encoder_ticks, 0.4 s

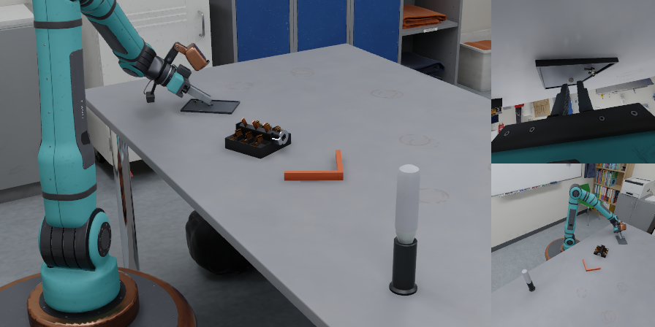R joints -18 2 128 -72 53 117, 668 19 27, 52 -63 -58, 77 64 -1, 16. Base. Camera -1161 -1178 764, 79 47 -40, 49 -87 -3
1843,2067,3503,1229,2652,3374,16,0,0,2048

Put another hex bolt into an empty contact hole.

1843,2073,3508,1221,2648,3388,16,0,0,2048
